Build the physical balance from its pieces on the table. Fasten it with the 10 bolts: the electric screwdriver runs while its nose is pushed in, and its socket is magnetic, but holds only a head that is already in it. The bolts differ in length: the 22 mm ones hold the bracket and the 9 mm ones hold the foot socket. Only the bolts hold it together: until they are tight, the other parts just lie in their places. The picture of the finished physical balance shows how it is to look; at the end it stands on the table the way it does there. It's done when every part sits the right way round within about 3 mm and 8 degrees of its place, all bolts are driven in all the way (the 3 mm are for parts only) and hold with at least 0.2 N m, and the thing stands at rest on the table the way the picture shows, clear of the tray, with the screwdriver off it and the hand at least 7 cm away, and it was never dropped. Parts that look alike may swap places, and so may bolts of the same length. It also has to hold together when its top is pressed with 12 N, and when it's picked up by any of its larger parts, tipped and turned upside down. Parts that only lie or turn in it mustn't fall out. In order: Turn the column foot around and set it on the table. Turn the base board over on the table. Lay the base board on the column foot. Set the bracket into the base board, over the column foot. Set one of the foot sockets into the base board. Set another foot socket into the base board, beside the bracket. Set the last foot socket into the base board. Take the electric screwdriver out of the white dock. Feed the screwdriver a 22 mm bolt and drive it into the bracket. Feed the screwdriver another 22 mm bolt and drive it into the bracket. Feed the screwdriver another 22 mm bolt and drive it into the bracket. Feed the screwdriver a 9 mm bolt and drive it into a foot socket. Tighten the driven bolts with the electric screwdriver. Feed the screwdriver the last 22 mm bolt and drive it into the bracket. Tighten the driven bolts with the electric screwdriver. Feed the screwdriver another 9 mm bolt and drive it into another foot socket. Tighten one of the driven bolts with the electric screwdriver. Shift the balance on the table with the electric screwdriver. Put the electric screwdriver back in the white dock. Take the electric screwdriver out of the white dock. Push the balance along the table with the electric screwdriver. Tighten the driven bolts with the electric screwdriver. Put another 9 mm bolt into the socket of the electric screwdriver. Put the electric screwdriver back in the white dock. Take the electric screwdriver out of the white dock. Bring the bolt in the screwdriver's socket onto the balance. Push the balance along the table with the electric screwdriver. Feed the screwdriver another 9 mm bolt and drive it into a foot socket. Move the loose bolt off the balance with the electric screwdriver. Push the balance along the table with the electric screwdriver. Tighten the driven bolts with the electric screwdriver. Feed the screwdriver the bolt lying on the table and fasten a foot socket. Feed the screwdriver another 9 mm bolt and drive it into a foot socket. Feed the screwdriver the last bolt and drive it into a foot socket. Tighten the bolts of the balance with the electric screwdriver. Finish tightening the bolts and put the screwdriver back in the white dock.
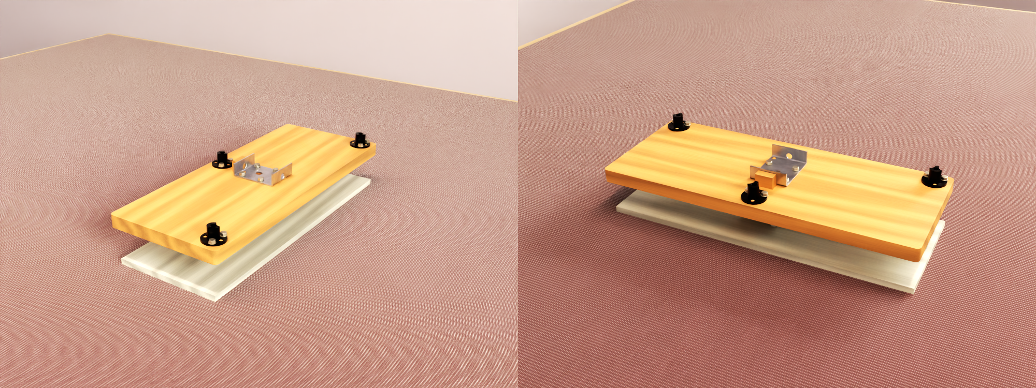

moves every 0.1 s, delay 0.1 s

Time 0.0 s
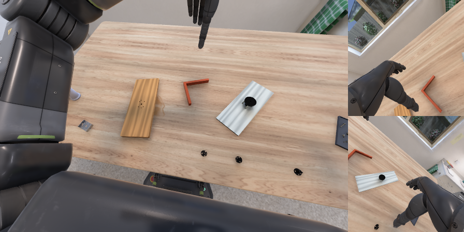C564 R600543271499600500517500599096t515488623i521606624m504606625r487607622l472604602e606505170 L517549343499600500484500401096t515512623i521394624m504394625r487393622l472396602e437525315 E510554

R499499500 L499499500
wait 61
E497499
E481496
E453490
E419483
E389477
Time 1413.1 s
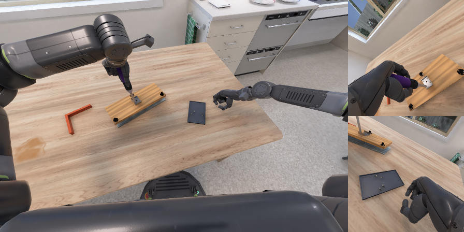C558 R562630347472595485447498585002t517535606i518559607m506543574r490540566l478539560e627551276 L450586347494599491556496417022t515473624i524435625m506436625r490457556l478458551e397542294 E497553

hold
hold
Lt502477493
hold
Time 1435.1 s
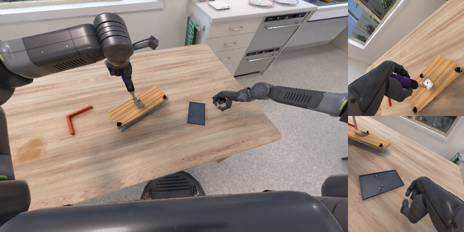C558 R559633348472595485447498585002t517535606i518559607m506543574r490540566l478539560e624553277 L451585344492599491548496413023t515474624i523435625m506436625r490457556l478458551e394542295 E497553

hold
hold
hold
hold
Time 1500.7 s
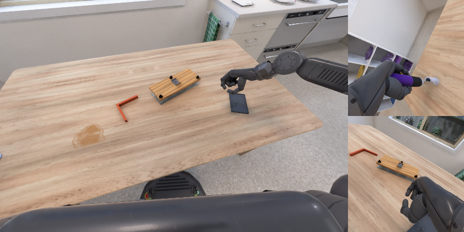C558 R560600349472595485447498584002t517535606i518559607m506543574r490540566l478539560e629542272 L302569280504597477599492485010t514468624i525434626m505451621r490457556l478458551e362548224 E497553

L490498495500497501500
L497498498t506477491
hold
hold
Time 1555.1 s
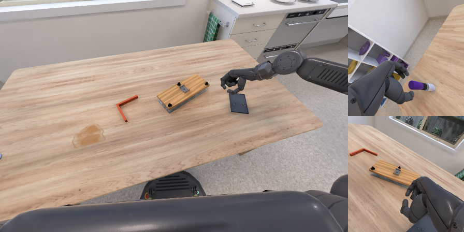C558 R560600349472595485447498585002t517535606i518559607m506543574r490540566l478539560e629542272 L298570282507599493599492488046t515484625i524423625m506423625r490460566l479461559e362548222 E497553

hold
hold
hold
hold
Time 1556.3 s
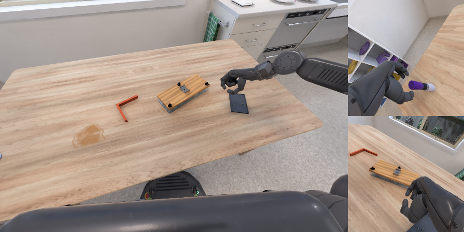C558 R560600349472595485447498585002t517535606i518559607m506543574r490540566l478539560e629542272 L298570282507599493599492488046t515484625i524423625m506423625r490460566l479461559e362548222 E497553

hold
hold
hold
hold
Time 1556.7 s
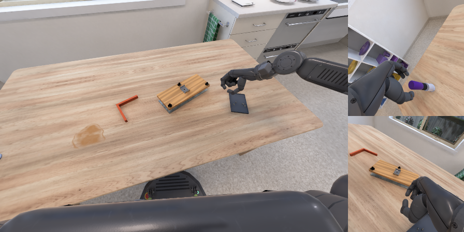C558 R560600349472595485447498585002t517535606i518559607m506543574r490540566l478539560e629542272 L298570282507599493599492488046t515484625i524423625m506423625r490460566l479461559e362548222 E497553

hold
hold
hold
hold
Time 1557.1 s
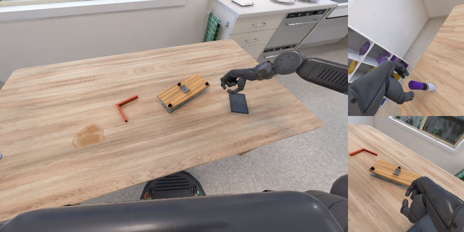C558 R560600349472595485447498585002t517535606i518559607m506543574r490540566l478539560e629542272 L298570282507599493599492488046t515484625i524423625m506423625r490460566l479461559e362548222 E497553

hold
hold
hold
hold
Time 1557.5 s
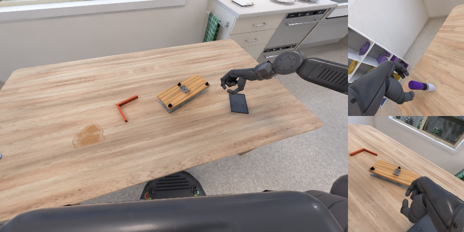C558 R560600349472595485447498585002t517535606i518559607m506543574r490540566l478539560e629542272 L298570282507599493599492488046t515484625i524423625m506423625r490460566l479461559e362548222 E497553

hold
L501499499501500500500
L500501498502500499500
L499505497503500498500
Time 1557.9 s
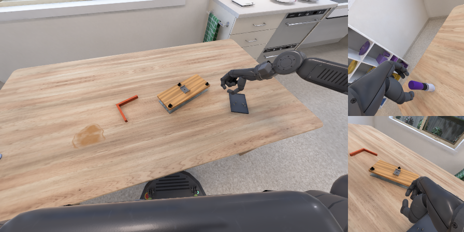C558 R560600349472595485447498585002t517535606i518559607m506543574r490540566l478539560e629542272 L298570282507600493599492488046t515484625i524423625m506423625r490460566l479461559e362548222 E497553

L498509497503500498500
L499515498
L500519500501500499500m500501500
L502521501
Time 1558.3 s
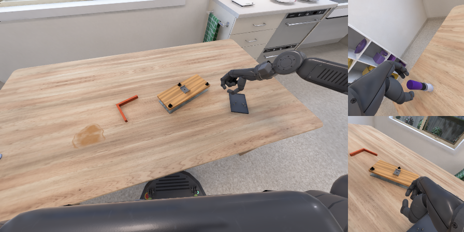C558 R560600349472595485447498585002t517535606i518559607m506543574r490540566l478539560e629542272 L298575281510599496599490487046t515484625i524423625m506423625r490460566l479461559e362548219 E497553

L502522501t500499500i500501500
L502522501
L502521500
L501516499e501504495
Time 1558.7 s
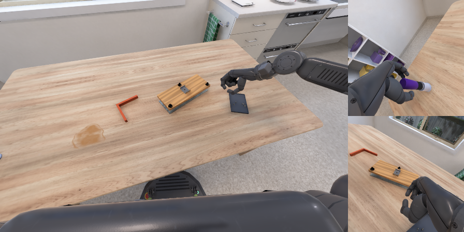C558 R560600349472595485447498585002t517535606i518559607m506543574r490540566l478539560e629542272 L298585281510599497599489487044t515483625i524424625m506423625r490460566l479461559e363548216 E497553

L501511500
hold
L502501501
hold
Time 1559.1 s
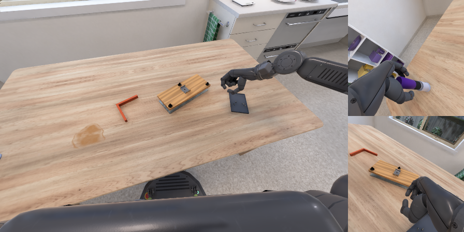C558 R560600349472595485447498585002t517535606i518559607m506543574r490540566l478539560e629542272 L298589281510599497599490487044t515483625i524424625m506423625r490460566l479461559e363549215 E497553

L501499500
hold
hold
hold
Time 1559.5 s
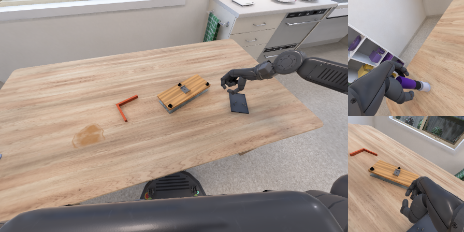C558 R560600349472595485447498585002t517535606i518559607m506543574r490540566l478539560e629542272 L298589281510599497599490487044t515483625i524424625m506423625r490460566l479461559e363549215 E497553

hold
hold
hold
hold
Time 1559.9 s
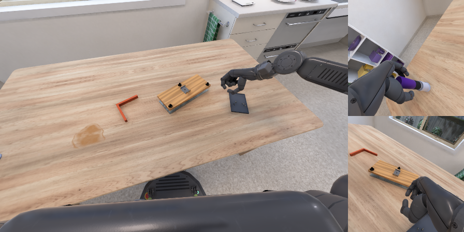C558 R560600349472595485447498585002t517535606i518559607m506543574r490540566l478539560e629542272 L298589281510599497599490487044t515483625i524424625m506423625r490460566l479461559e363549215 E497553

hold
hold
hold
hold
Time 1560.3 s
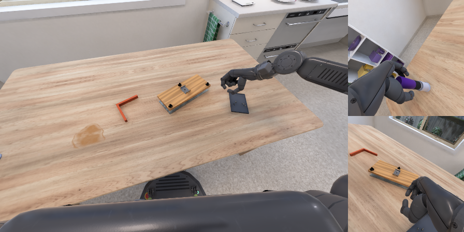C558 R560600349472595485447498585002t517535606i518559607m506543574r490540566l478539560e629542272 L298589281510599497599490487044t515483625i524424625m506423625r490460566l479461559e363549215 E497553

L501500500
L500503501
L499507501
L499510501500501501500
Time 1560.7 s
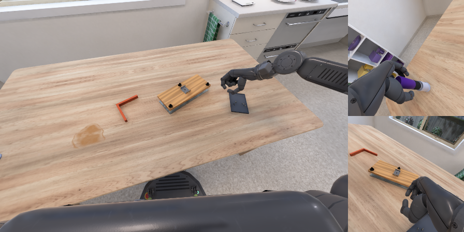C558 R560600349472595485447498585002t517535606i518559607m506543574r490540566l478539560e629542272 L298590281510599497599490487044t515483625i524424625m506423625r490460566l479461559e363549215 E497553

L500511501
L500510500
L500508500
L501506500
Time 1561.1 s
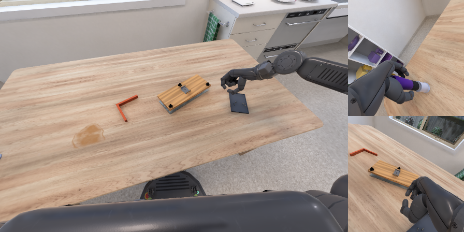C558 R560600349472595485447498585002t517535606i518559607m506543574r490540566l478539560e629542272 L297595281509600497599490486044t515483625i524424625m506423625r490460566l479461559e363549215 E497553

L501506500
L502506500
L502505500
L502503501
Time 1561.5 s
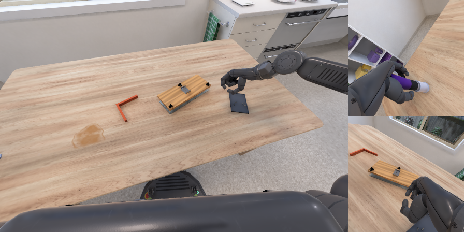C558 R560600349472595485447498585002t517535606i518559607m506543574r490540566l478539560e629542272 L298598281509600497599490487044t515483625i524424625m506423625r490460566l479461559e363549214 E497553

L501502501
hold
hold
hold
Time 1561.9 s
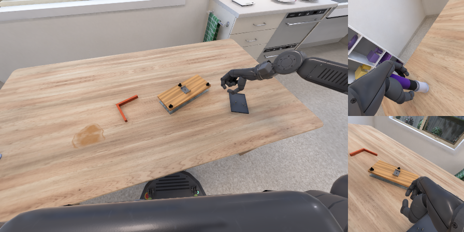C558 R560600349472595485447498585002t517535606i518559607m506543574r490540566l478539560e629542272 L298599282509600497599490487044t515483625i524424625m506423625r490460566l479461559e363549215 E497553

hold
hold
L501500500
hold
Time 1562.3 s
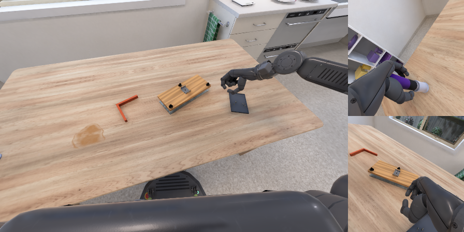C558 R560600349472595485447498585002t517535606i518559607m506543574r490540566l478539560e629542272 L298599282509600497599490487044t515483625i524424625m506423625r490460566l479461559e363549215 E497553

L500501500r500501500
hold
L500501500499500500500
hold
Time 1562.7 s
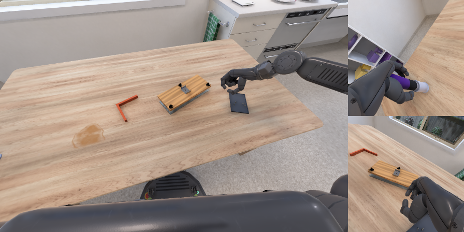C558 R560600349472595485447498585002t517535606i518559607m506543574r490540566l478539560e629542272 L297599281509600497599490487044t515483625i524424625m506423625r490460566l479461559e363549215 E497553

Lt500500499
L500501501i500502500m500502500
L501501501t500496500m500501500r500499500
Lt500490499i500504499m500503499r500499498l500500499
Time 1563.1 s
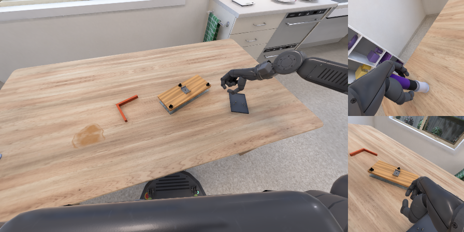C558 R560600349472595485447498585002t517535606i518559607m506543574r490540566l478539560e629542272 L297599282509599496599490487042t515482624i524425625m506425625r490460566l479461559e363549215 E497553

Lt501485498i499506499m500506499r500500497l500500497
L501501500t501488498r500500497l501500497
L502501500t501486497i499505500m500505499r500500497
L502501500t501490498i500502500m500501500r500500497l501499498
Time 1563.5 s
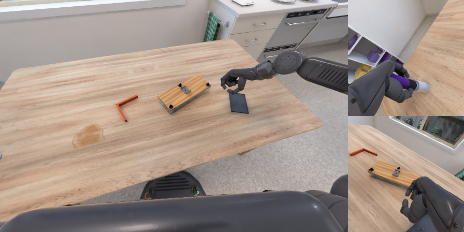C558 R561599348472595485447498584002t517535606i518559607m506543574r490540566l478539560e630542271 L299599280509599496599490487029t516475623i523431624m506430624r490460563l479461556e364548214 E497553

L502501500t500497499i500497500m500497500r500500497l500500498
L502501500t499504501i501499501m500499502r500500504l500500504
Li501501501m500502501
Ll500500504
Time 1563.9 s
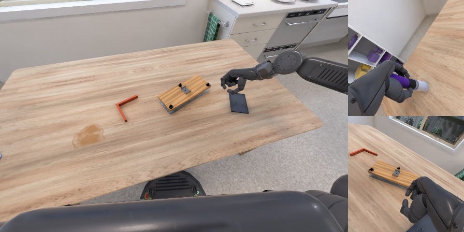C558 R561599348472595485447498584002t517535606i518559607m506543574r490540566l478539560e630542271 L300599280509599496599490487030t515476624i523430625m506429625r490460563l479461557e364548213 E497553

Li500504500m500505500
L501500500i500505500
L501501500i500505500m500499500
Lt501491499i499503499m500503499l500500499
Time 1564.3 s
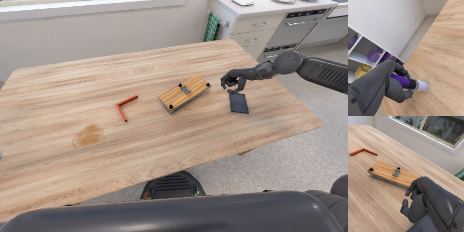C558 R560600349472595485447498585002t517535606i518559607m506543574r490540566l478539560e629542272 L298599281509600496599490487029t515478624i524434626m506433626r490460566l479461560e363548214 E497553

Lt502481496i499507498m500508497r500500497l500500497
Lt502475492i498512496m500512495
Lt502478493r500500497l501500497
Lt502477493i498514496m500513496r500500497l501499498
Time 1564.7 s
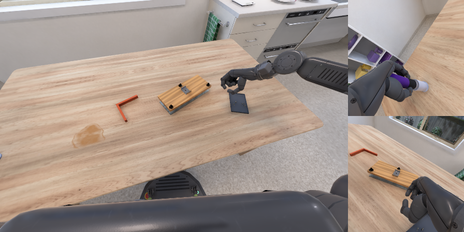C558 R560600349472595485447498585002t517535606i518559607m506543574r490540566l478539560e629542272 L298599281509600496599491487023t515472624i524434625m506434625r490460563l479461557e363548214 E497553

Ll501499498
L502502500r500500497l500500498
Lm499512495l500500498
Lr500499497l500500498
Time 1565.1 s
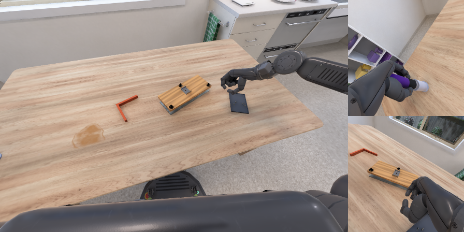C558 R560600349472595485447498585002t517535606i518559607m506543574r490540566l478539560e629542272 L298599281509600496599491487022t516473624i524435625m506435625r490460560l479460554e363548214 E497553

Lt501477492l500499498
L502501501r500499498
L502500501r500499498l500499499
L502498501l500499499
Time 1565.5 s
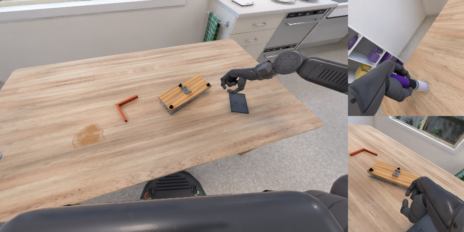C558 R560600349472595485447498585002t517535606i518559607m506543574r490540566l478539560e629542272 L298599281509600496599491487022t515472624i524435625m506435625r490459558l479459552e363548214 E497553

L502494500r500499499
L502489500r500499499
L502481500
L501474501r500499499
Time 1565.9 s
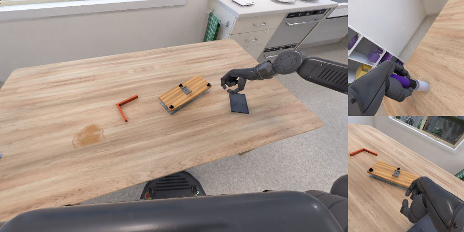C558 R560599349473595485447498584002t517535606i518559607m506543574r490540566l478539560e629542272 L299597281509599496599490487022t515473624i524435625m506435625r490458557l478458551e364548214 E497553

L501469501
L501467501
L501465500
L500464500
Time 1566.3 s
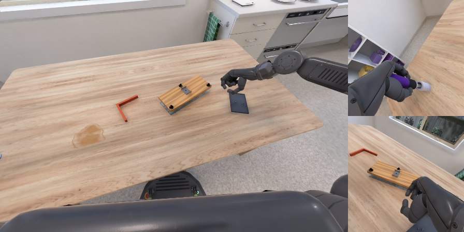C558 R560600349472595485447498585002t517535606i518559607m506543574r490540566l478539560e629542272 L299584281509599496599490487022t515473624i524435625m506435625r490458556l478458551e363548216 E497553

L500464500
L501468500
L501475500
L502483500500500500500
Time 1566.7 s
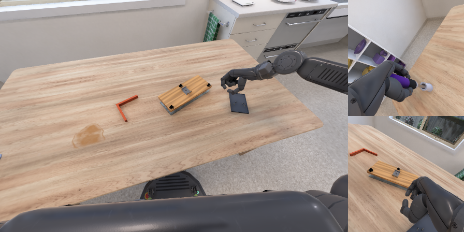C558 R560600349472595485447498585002t517535606i518559607m506543574r490540566l478539560e629542272 L299573281509599496599490487022t515473624i524435625m506435625r490458556l478458551e362548219 E497553

hold
hold
L501498500
hold
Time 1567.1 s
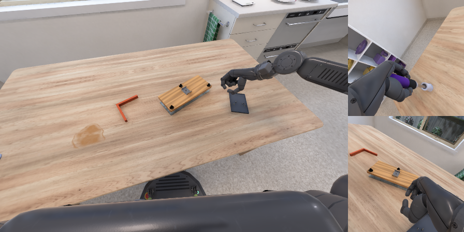C558 R560600349472595485447498585002t517535606i518559607m506543574r490540566l478539560e629542272 L299570281510599496599490487022t515473624i524435625m506435625r490458556l478458551e362547220 E497553

hold
hold
hold
hold
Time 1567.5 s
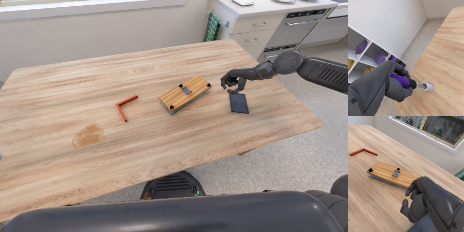C558 R560600349472595485447498585002t517535606i518559607m506543574r490540566l478539560e629542272 L299570281510599496599490487022t515473624i524435625m506435625r490458556l478458551e362547220 E497553

hold
hold
hold
hold
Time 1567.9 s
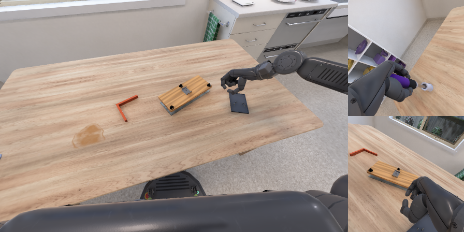C558 R560600349472595485447498585002t517535606i518559607m506543574r490540566l478539560e629542272 L299570281510599496599490487022t515473624i524435625m506435625r490458556l478458551e362547220 E497553

hold
hold
hold
hold
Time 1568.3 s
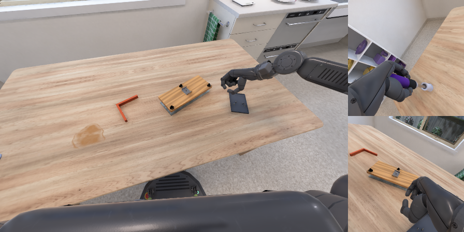C558 R560600349472595485447498585002t517535606i518559607m506543574r490540566l478539560e629542272 L299570281510599496599490487022t515473624i524435625m506435625r490458556l478458551e362547220 E497553

Lt501477492
hold
hold
hold
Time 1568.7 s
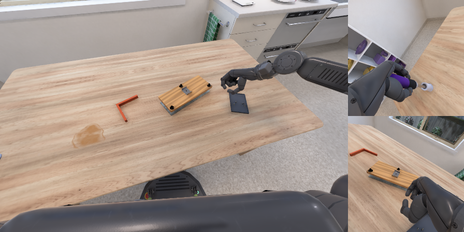C558 R560600349472595485447498585002t517535606i518559607m506543574r490540566l478539560e629542272 L299570281510599496599490487022t515473624i524435625m506435625r490458556l478458551e362547220 E497553

hold
hold
hold
hold
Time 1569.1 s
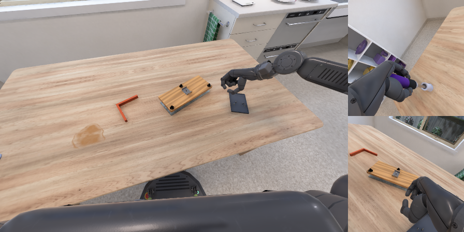C558 R560600349472595485447498585002t517535606i518559607m506543574r490540566l478539560e629542272 L299570281510599496599490487022t515473624i524435625m506435625r490458556l478458551e362547220 E497553

Li498513495
hold
hold
hold
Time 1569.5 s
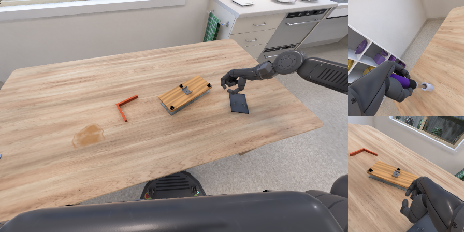C558 R560600349472595485447498585002t517535606i518559607m506543574r490540566l478539560e629542272 L299570281510599496599490487022t515473624i524436625m506435625r490458556l478458551e362547220 E497553

hold
hold
hold
hold
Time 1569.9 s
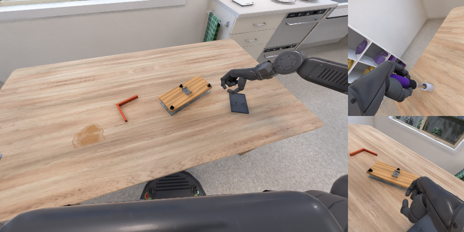C558 R560600349472595485447498585002t517535606i518559607m506543574r490540566l478539560e629542272 L299570281510599496599490487022t515473624i524436625m506435625r490458556l478458551e362547220 E497553

hold
hold
hold
hold
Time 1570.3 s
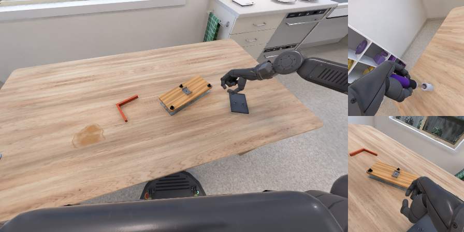C558 R560600349472595485447498585002t517535606i518559607m506543574r490540566l478539560e629542272 L299570281510599496599490487022t515473624i524436625m506435625r490458556l478458551e362547220 E497553

hold
hold
hold
hold
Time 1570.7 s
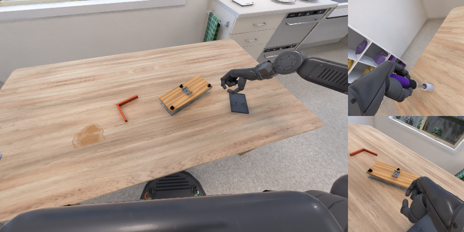C558 R560600349472595485447498585002t517535606i518559607m506543574r490540566l478539560e629542272 L299570281510599496599490487022t515473624i524436625m506435625r490458556l478458551e362547220 E497553

hold
hold
hold
Lt501477493
